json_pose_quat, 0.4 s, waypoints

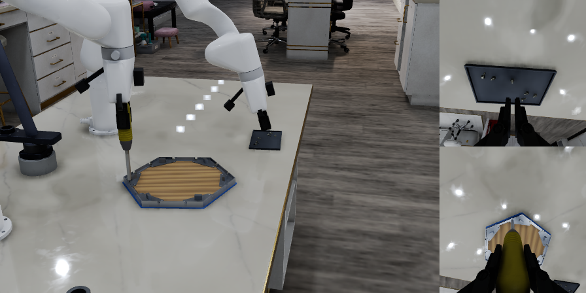R 306 -61 200, -1 1 -100, -30 95 1, 34. L 597 335 62, 27 4 -96, -16 99 -1, 6. Camera 814 -1153 620, -22 89 -39, 97 23 -2
{"right": {"position": [0.306, -0.061, 0.200], "rotation": [0.002, 0.152, -0.988, -0.003], "gripper": 0.034}, "left": {"position": [0.597, 0.335, 0.062], "rotation": [0.138, -0.080, 0.987, 0.008], "gripper": 0.006}}

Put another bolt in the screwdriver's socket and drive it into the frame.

{"right": {"position": [0.306, -0.061, 0.201], "gripper": 0.000}, "left": {"position": [0.596, 0.335, 0.060], "gripper": 0.008}}
